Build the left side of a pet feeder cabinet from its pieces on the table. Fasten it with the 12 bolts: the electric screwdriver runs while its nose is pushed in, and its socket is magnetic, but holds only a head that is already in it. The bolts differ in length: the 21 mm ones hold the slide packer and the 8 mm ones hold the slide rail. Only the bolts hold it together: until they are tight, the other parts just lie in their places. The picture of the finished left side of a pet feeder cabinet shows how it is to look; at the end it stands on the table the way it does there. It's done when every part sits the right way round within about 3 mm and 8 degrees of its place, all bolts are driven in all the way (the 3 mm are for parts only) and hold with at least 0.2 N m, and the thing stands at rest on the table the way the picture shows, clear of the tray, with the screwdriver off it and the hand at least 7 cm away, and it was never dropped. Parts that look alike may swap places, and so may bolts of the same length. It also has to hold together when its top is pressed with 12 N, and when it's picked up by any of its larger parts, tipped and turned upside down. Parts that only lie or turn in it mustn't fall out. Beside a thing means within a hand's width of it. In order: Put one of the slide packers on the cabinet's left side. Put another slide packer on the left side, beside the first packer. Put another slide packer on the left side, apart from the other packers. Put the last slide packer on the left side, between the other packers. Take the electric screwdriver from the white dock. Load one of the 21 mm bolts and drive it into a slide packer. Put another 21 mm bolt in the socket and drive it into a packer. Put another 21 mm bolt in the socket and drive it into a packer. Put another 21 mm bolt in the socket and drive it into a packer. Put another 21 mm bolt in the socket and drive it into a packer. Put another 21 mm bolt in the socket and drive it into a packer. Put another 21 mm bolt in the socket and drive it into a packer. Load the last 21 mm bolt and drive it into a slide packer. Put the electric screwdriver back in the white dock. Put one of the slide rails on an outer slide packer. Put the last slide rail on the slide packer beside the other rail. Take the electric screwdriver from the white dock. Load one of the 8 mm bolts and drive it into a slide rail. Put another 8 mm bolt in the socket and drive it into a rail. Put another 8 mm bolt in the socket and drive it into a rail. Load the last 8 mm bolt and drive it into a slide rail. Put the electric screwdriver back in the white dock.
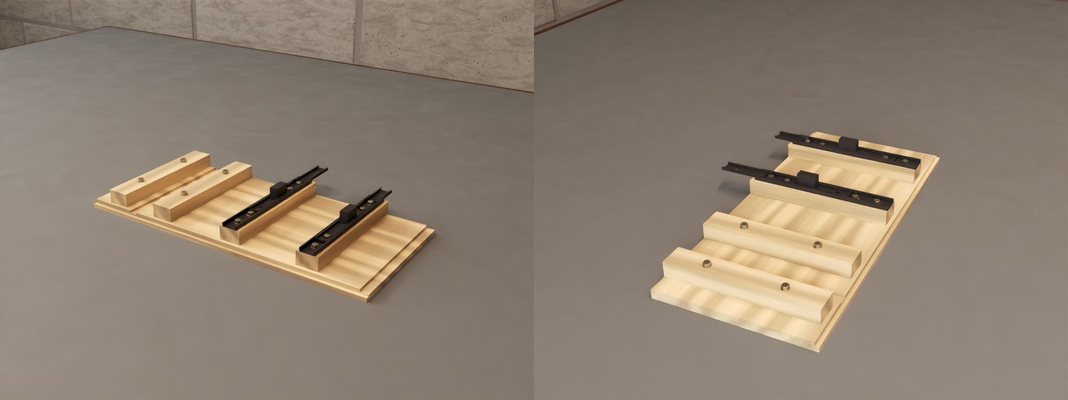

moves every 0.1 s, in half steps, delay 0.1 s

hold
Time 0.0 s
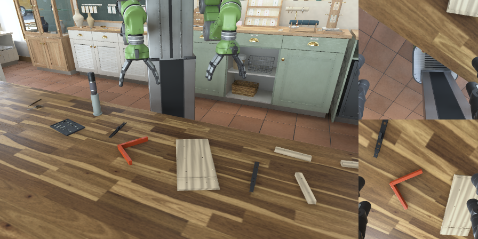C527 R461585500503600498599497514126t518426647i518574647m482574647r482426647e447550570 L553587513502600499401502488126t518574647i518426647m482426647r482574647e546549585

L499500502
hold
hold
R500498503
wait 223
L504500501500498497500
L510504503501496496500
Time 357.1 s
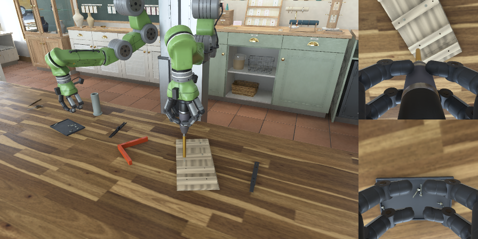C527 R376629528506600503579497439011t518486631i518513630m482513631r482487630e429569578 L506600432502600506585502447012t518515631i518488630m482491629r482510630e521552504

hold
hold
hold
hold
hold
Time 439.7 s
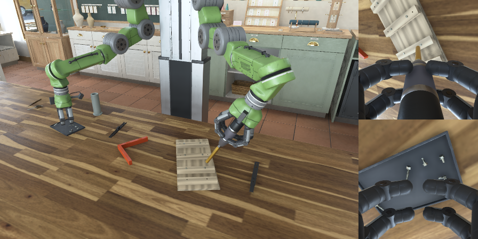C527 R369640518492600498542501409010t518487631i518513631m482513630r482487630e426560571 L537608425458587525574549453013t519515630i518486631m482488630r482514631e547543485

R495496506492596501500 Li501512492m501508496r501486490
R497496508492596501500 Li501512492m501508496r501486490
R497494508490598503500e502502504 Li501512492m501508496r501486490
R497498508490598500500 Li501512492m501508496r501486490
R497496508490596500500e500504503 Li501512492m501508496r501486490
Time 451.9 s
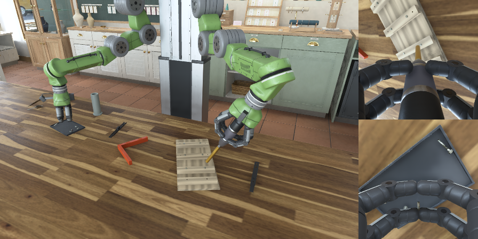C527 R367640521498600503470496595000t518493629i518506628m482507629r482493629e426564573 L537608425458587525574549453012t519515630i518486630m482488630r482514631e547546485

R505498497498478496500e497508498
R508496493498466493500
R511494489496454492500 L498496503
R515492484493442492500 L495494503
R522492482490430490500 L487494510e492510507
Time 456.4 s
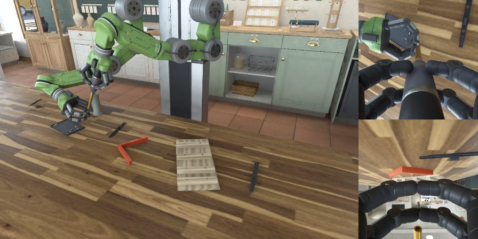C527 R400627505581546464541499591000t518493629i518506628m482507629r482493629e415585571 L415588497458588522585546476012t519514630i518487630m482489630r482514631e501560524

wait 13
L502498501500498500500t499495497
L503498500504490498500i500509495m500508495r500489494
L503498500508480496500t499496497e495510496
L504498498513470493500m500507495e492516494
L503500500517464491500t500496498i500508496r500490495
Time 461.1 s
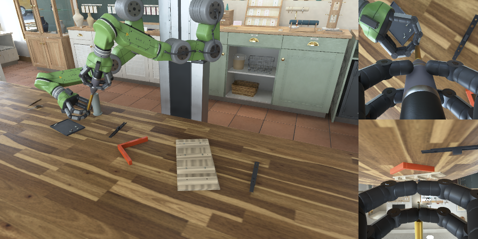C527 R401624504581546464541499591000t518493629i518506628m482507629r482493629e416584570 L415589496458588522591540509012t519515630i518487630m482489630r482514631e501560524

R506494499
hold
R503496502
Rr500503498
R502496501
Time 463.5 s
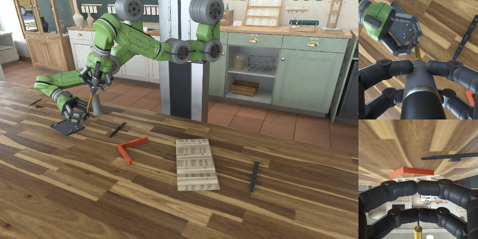C527 R399628505581546464541499591000t518493629i518506628m482506629r482494629e414585570 L415589496458588522591541509012t519515630i518487630m482489630r482514631e501560524

Rr500504498
Rt500503498m500496498
Rm500496498r500504498
Ri500496498
hold
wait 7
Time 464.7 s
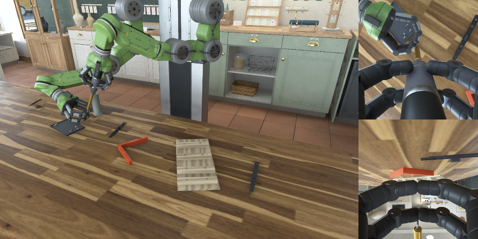C527 R399628505581546464541499591000t518494630i518506629m482506629r482494629e414585570 L415589496458588522591540509012t519515630i518487630m482489630r482514631e501560524

hold
hold
hold
hold
hold
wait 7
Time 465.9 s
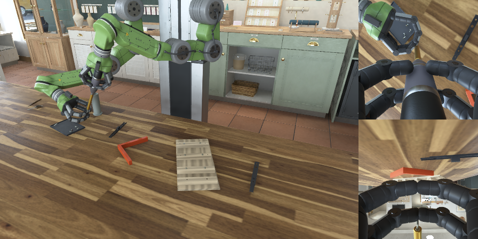C527 R399628505581546464541499591000t518494630i518506629m482506629r482494629e414585570 L415589496458588522591540509012t519515630i518487630m482489630r482514631e501560524

hold
R500498503507506498500t500502499i500497499m500498499r500502499 L507494498
R495498503519512495500t500498500i500502500m500502500r500498500 L512490494e501506496
R487500507539524493500t500494501i500506501m500506501r500494501 L528486484496502499500
R477500510559536490500t500494501i500507502m500507502r500493502 L542486469494506498500e506510487
R473502512571546487500i500505501 L558492456492510494500
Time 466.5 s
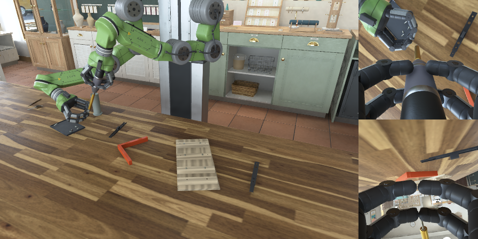C527 R396629506579550464551480584003t518490630i518509630m482509630r482491630e414584570 L418587494459589520591540508012t519515630i518487630m482489630r482514631e501561523

R470502509575554485500 L567502444491512493500
R469502511574558487500m500501500r500499500 L571508439491512493500
R469502511574562487500 L574508439491512493500
R470504512571564487500 L573506440491514493500e516498480
R469504514570566489500 L574506439489514491500
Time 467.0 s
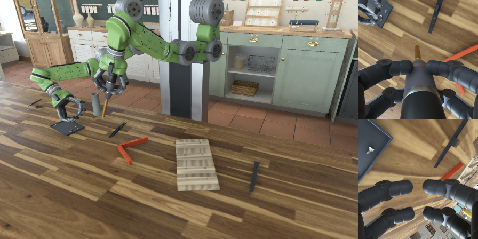C527 R388630509568564464573434520009t518487631i518513630m482513631r482487631e413578570 L435589479466592517593535495012t519515630i518487630m482489630r482514631e506561519

R467504512566568491500 L572506437490514490500
R467502512563572491500 L572506437490512490500
R467504512560576492500 L571508439491512493500
R467504512559576493500 L571510442491514493500
R469504511556578493500 L570508443492514491500
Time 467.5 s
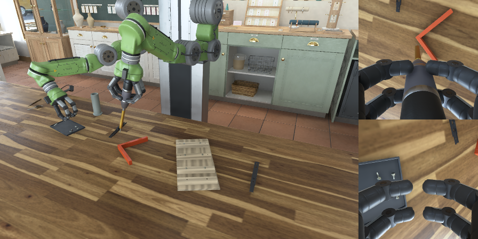C527 R379632513552579467552440439010t518487631i518513631m482513631r482487631e412573570 L454592463474596513594528482012t519515630i518487630m482489630r482514631e510560514

R469502511552580495500 L569508442490514490500
R470504512549584496500 L570510441490512490500
R470502512547584499500 L573508440492512491500
R470502512544586499500 L573508440492514491500e514494470
R469502511538588500500 L573508440492514491500e514490473
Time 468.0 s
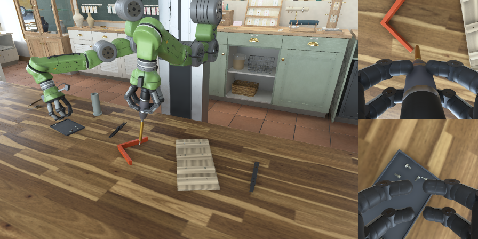C527 R369633516532592475481481404010t518487631i518513631m482513631r482487631e413568570 L474596445484598509593518467012t519515630i518487630m482489630r482514631e514559506

R469504511536590500500e503504500 L571508442492514491500e514490473
R467506512534590502500 L571510442492514491500e515490471
R469504514530592504500e506506499 L571510442493514489500e514490470
R466500511526594505500 L570508441490512490500e514488470
R469506514523594506500e506506499 L571514442490512490500
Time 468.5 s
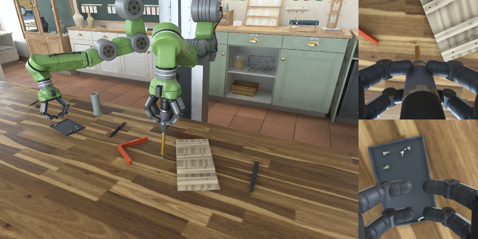C527 R361635518515597483420502440010t518487631i518513630m482513631r482487631e413567570 L491599431492600506589509456012t519515630i518487630m482489630r482514631e518556500

R467504512519594508500 L569512442492514491500e514506463
R470506512517594508500e506512499 L560514450495512491500
R467502510513592510500 L544510461493508492500
R474514510508578509500 L527516478
R480518509505558509500 L512510491497502498500
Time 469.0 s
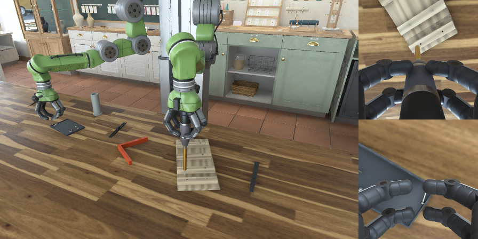C527 R352636520499600493402500518010t518487631i518513630m482513631r482487631e414568570 L506603418500600502585501448012t519515630i518487630m482489630r482514631e521558492

R491526508503534505500 L503508500
R496522505500514503500 L500502503
R499514502
L500498503
R502498501500500500500
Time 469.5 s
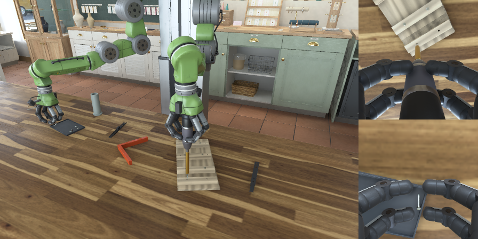C527 R350642521495600496408497539010t518487631i518513630m482513631r482487631e415570570 L507605417500600501585500447012t519515630i518487630m482489630r482514631e521560491

hold
hold
hold
hold
hold
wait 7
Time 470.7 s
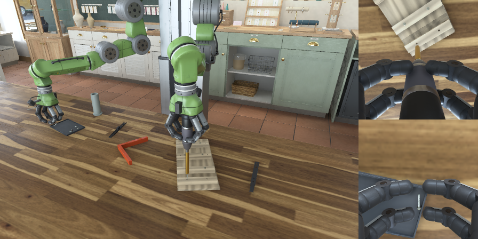C527 R350642521495600496408497539010t518487631i518513630m482513631r482487631e415570569 L506605417500600501585500447012t519515630i518487630m482489630r482514631e521560491

hold
hold
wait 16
L502498504
L501498506
L501500506
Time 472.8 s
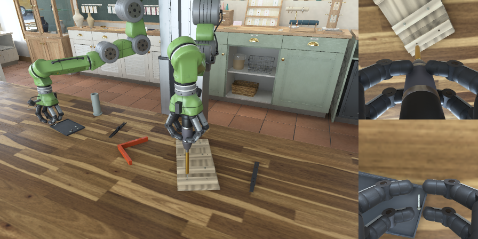C527 R350642521495600496408497539010t518487631i518513630m482513631r482487631e415570569 L506605417500600501585500447012t519515630i518487630m482489630r482514631e521560491

L501502506
L502504504
L502504501
L502504501
L502502501
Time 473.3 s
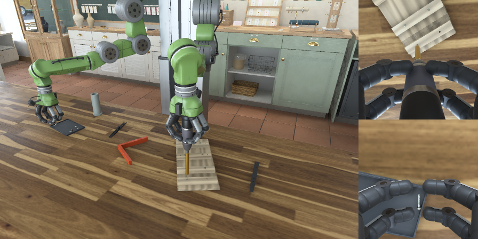C527 R350642521495600496408497539010t518487631i518513630m482513631r482487631e415570569 L506607418501600501585500447012t519515630i518487630m482489630r482514631e522561492

L500504503
L500504503
L500506503
L500506503
L500508503
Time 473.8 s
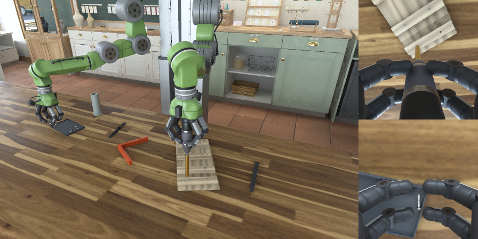C527 R350642521495600496408497539010t518487631i518513630m482513631r482487631e415570569 L506609418500600501585500447012t519515630i518487630m482489630r482514631e522562492

L500506503
L502504504
L503502502
L503504502
L500506503
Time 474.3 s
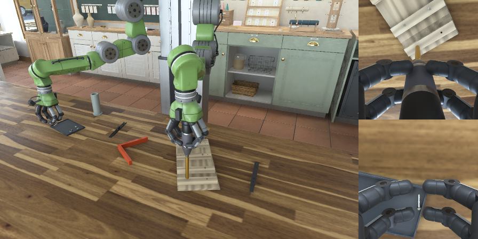C527 R350642521495600496408497539010t518487631i518513630m482513631r482487631e415570569 L507611418500600501585500447012t519515630i518487630m482489630r482514631e522564492

L500496503
L502496501
hold
hold
hold
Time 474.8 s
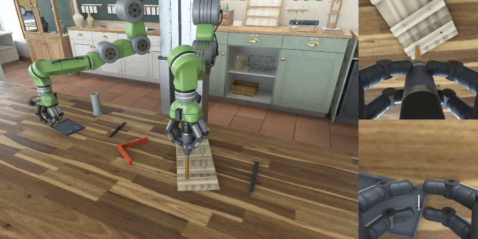C527 R350642521495600496408497539010t518487631i518513630m482513631r482487631e415570569 L506611418501600501585500447012t519514630i518487630m482489630r482514631e522563492

hold
L500498503i500509495m500508495r500489494
L500502503t499495497i500510495m500509495r500488494
L500508503i500510494r500488493
L502512504500500503500
L502512504
hold
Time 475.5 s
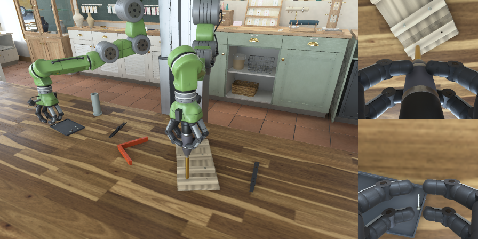C527 R350642521495600496408497539010t518487631i518513630m482513631r482487631e415570569 L506611418499600500585501447012t519515630i518487630m482488630r482514631e522564492

L500512503
hold
L502512504502500501500
L502512504503500502500
Lm500510494
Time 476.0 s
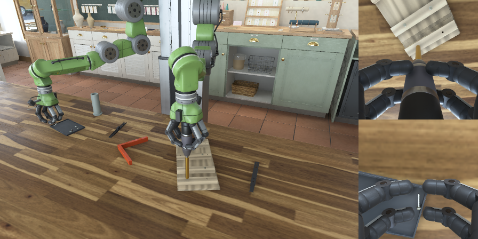C527 R350642521495600496408497539010t518487631i518513630m482513631r482487631e415570569 L506612418499600500585501447012t519515630i518487630m482488630r482514631e522564492

L502512504r500488494
L502514504
hold
L502514504
hold
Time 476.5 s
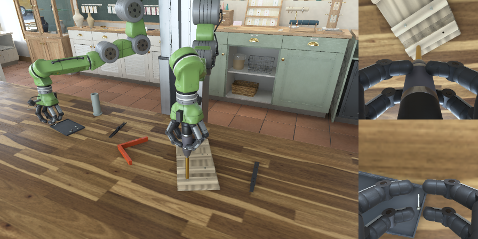C527 R350642521495600496408497539010t518487631i518513630m482513631r482487631e415570569 L506612418498600501585502447012t519515629i518487630m482488630r482514630e522564492

L502516504
hold
hold
hold
hold
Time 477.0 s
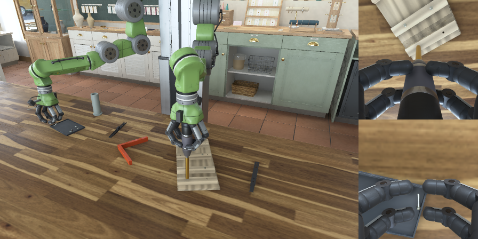C527 R350642521495600496408497539010t518487631i518513630m482513631r482487631e415570569 L506612418498600501585502447012t518515629i518487630m482488630r482514630e522564492

Le501476506
Re498500499
L502516504
R505504504499500502500
R508506506491500505500 Lm500510495
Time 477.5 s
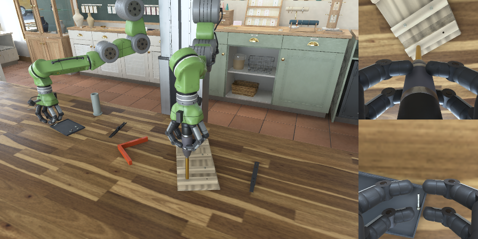C527 R350642521495600495408497539010t518487631i518513630m482513631r482487631e415570570 L506613418498600501585502447013t518515629i518487630m482488629r482514630e522562493

R514516511485500506500
R513520510489500504500
R508514503495500503500
R503510500
R504506498
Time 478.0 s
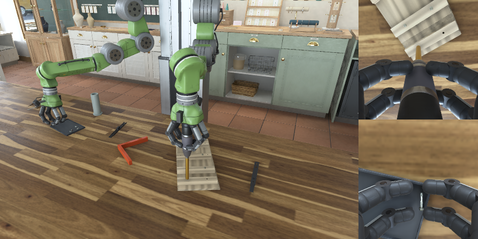C527 R352645523491599488408497539010t518487631i518513630m482513631r482487631e420573574 L506613418498600501585502447013t518515629i518487630m482488629r482514630e522562493

R510504497
R514502496
R515500494
R515500494
R517500495
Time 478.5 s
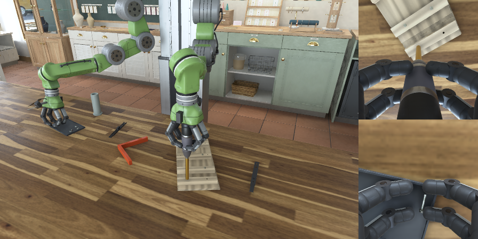C527 R354646521491599488408497539010t518487631i518513630m482513631r482487631e421574574 L506613418498600501585502447013t518515629i518487630m482488629r482514630e522562493

R514498496
R505490497500506497500
R498484499500516497500
R490484500504534495500 L502514504
R486486499507550495500
